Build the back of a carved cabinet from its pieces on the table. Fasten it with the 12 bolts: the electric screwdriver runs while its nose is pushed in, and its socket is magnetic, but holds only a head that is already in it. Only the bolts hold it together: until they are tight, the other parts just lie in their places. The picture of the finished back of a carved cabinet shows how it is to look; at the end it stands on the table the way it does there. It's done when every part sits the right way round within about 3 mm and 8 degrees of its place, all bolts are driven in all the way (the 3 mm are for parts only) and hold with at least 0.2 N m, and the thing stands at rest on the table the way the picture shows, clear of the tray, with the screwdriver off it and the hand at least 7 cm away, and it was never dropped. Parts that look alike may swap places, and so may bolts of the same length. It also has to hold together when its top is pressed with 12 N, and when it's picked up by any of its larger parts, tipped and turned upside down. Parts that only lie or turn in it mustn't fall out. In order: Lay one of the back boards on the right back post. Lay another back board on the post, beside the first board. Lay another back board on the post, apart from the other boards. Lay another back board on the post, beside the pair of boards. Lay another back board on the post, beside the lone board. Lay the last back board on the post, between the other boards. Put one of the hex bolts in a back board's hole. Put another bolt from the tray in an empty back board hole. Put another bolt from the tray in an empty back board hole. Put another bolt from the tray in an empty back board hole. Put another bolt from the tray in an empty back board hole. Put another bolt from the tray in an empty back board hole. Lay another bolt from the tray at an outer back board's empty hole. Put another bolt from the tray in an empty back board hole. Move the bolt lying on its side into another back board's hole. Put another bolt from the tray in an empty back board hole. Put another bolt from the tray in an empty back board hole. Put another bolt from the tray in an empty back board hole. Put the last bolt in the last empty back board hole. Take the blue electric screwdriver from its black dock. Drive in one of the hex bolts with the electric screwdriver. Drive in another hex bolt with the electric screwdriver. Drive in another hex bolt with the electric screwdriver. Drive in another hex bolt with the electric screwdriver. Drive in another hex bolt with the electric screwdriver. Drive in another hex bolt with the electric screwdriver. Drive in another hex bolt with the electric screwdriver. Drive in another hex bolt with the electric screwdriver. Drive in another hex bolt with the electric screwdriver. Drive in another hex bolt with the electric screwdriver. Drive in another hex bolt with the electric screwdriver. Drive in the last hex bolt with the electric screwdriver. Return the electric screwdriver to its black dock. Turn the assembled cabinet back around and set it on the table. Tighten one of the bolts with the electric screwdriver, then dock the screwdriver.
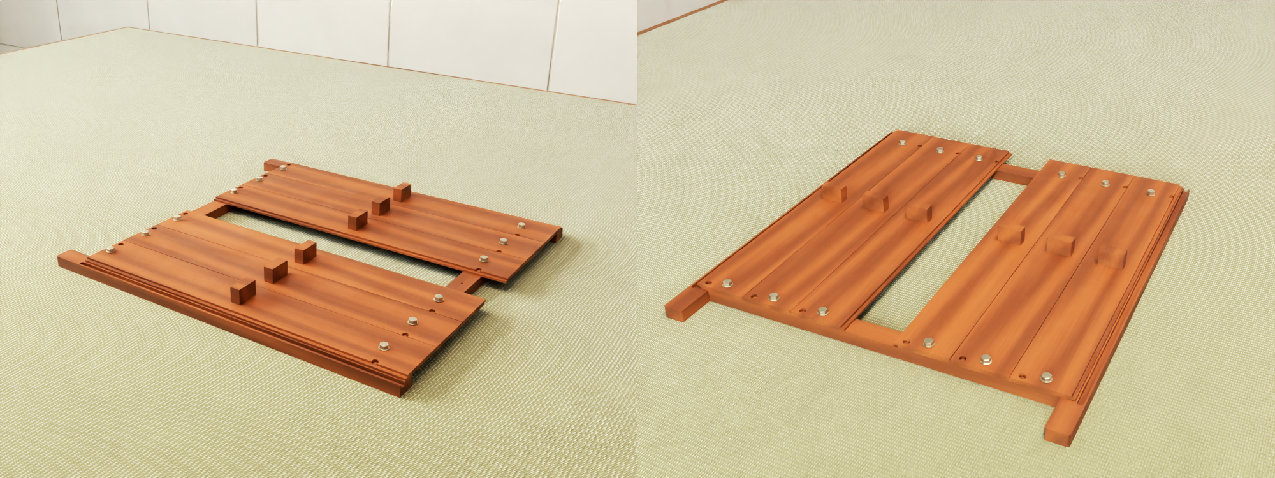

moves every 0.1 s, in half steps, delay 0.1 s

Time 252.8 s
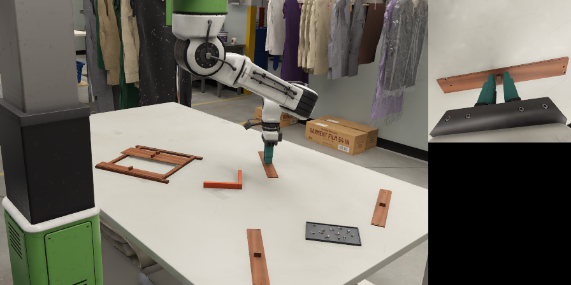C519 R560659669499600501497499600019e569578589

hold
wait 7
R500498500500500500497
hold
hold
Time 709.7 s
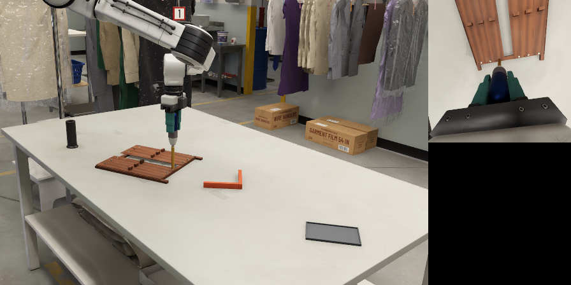C519 R470620641500600500542500591034e489536565

hold
hold
hold
hold
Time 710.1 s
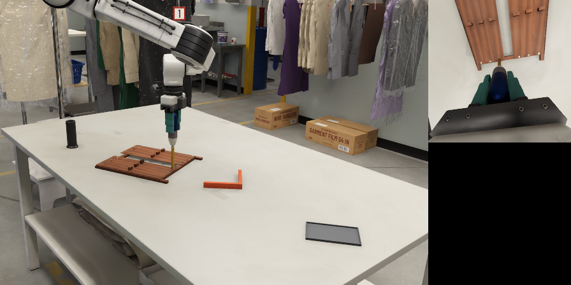C519 R470621641500600500542500591034e489536565

hold
R500508500
hold
R500508500
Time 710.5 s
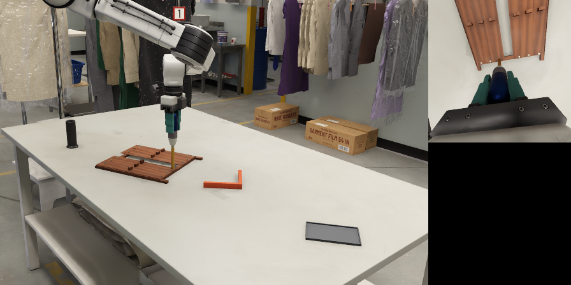C519 R470621641500600500542500591034e489536565

hold
R500508500
hold
R500508500
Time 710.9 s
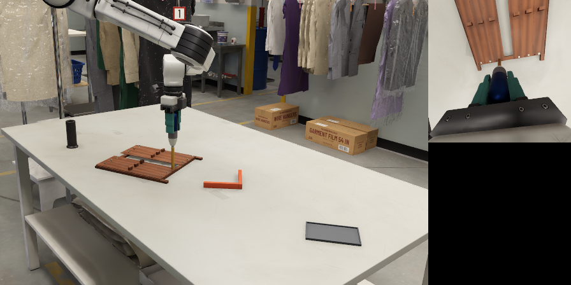C519 R470621641500600500542500591034e489536565

hold
R500508500
hold
R500510500
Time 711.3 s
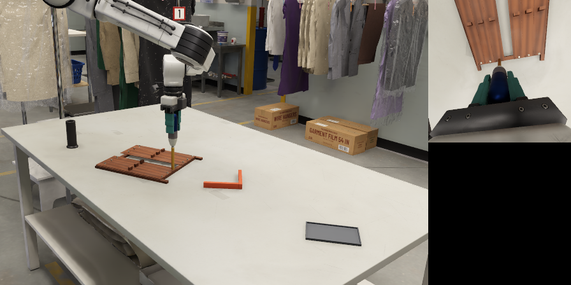C519 R470621641500600500542500591034e489536565

hold
hold
hold
hold
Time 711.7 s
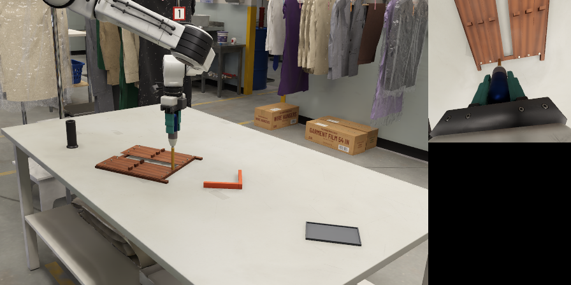C519 R470621641500600500542500591034e489536565

hold
hold
hold
hold
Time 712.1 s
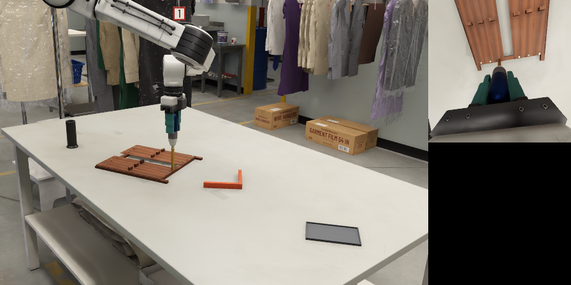C519 R470621641500600500542500591034e489536565

hold
hold
hold
R500508500
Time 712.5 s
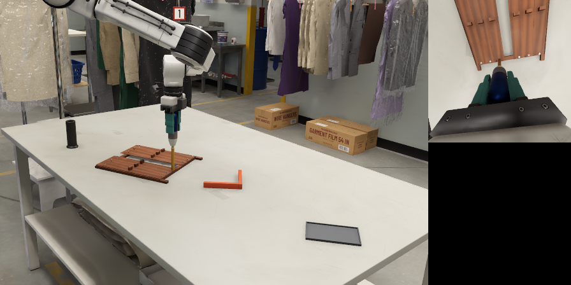C519 R470621641500600500542500591034e489536565

R502506501499500502500
R504504505495500504500
R510502512490500506500
R515504523481500510500
